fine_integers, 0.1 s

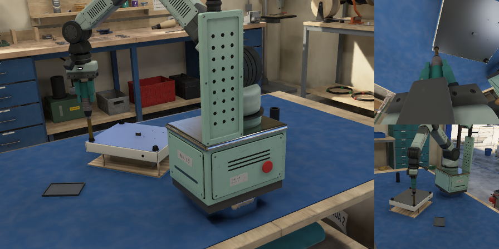R 474 234 245, 0 0 -100, -51 -86 0, 30. Camera -847 588 608, 82 -46 -34, -50 -86 -5
47401,23376,24503,30307,-8241,-6,2973

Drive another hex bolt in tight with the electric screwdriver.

47073,23115,26603,30325,-8270,40,0
